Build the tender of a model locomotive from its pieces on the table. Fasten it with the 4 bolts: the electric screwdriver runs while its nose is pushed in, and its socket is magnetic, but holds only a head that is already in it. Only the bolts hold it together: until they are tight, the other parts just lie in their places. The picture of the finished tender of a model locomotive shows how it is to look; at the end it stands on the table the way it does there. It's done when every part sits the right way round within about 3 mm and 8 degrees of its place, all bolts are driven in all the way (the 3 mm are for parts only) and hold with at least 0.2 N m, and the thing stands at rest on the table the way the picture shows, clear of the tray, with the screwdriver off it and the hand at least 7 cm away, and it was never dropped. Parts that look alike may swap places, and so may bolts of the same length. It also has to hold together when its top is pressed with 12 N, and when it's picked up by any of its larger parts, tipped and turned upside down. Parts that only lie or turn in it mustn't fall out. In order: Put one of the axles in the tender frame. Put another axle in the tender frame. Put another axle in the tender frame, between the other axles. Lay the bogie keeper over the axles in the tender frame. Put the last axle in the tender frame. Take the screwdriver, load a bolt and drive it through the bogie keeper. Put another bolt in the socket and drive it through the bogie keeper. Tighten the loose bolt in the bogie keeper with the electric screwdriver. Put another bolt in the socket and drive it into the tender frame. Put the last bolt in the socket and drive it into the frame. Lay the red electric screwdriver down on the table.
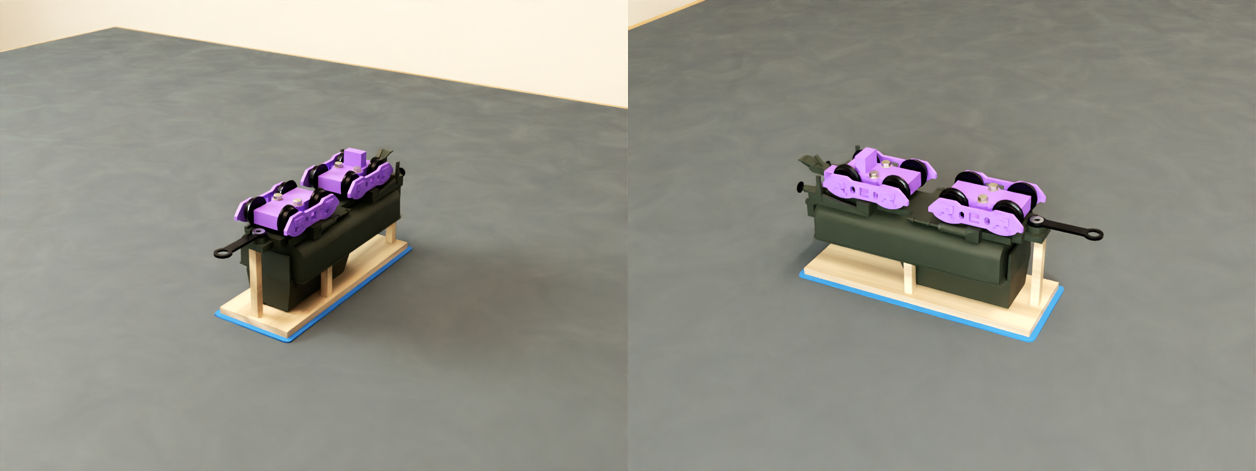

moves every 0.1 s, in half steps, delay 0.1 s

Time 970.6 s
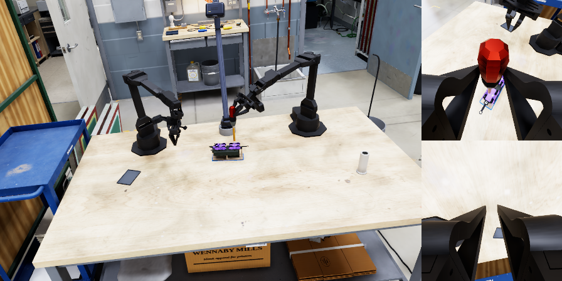C531 R434707605493600499491498400016 L510678615426557465454494589030

R511462501507518475500
R508474498
R505480496498504492500
hold
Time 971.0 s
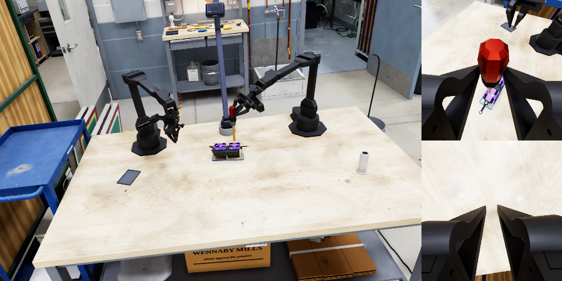C531 R435705606501600504483504402016 L510678615426557465454494589030

hold
hold
hold
hold
hold
hold
hold
hold
L501480498
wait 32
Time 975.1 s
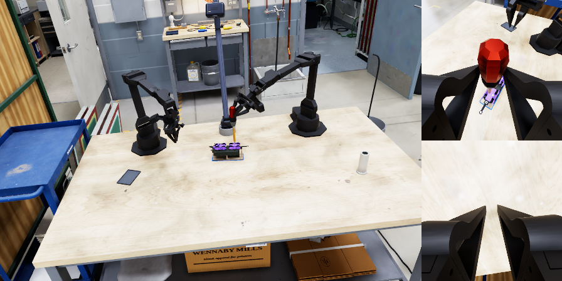C531 R435705606501600504483504402016 L510679615426557465454494589030

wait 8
R501484498
L499482498
L499484498
L498490499
L496494499
L496498499
L494502502
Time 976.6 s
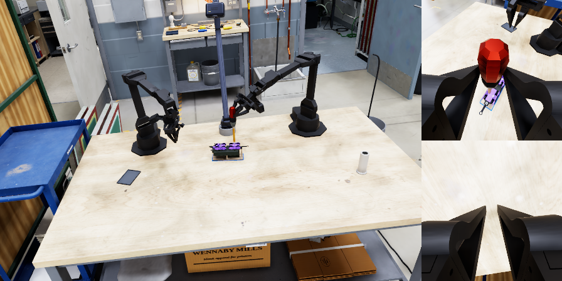C531 R435705606501600504483504402016 L510679615426557465454494588030

L496500501
L496498501
hold
hold
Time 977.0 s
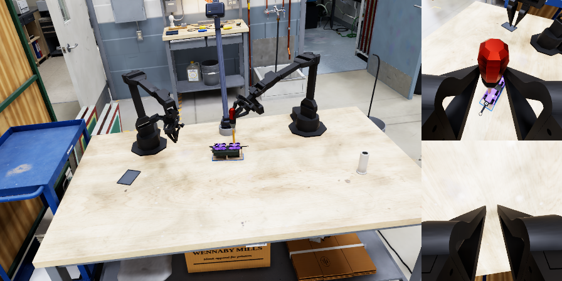C531 R435705606501600504483504402016 L509681615426557464454495588030

hold
hold
hold
hold
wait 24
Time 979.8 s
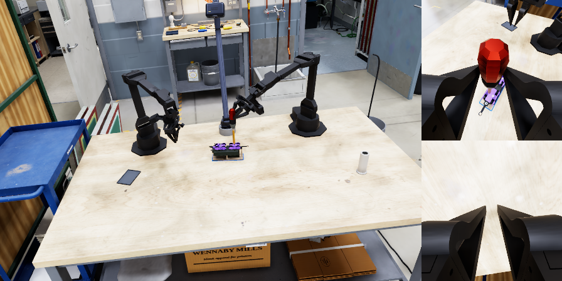C531 R435705606502600504483504402016 L509682615426557465454494588030

hold
hold
hold
hold
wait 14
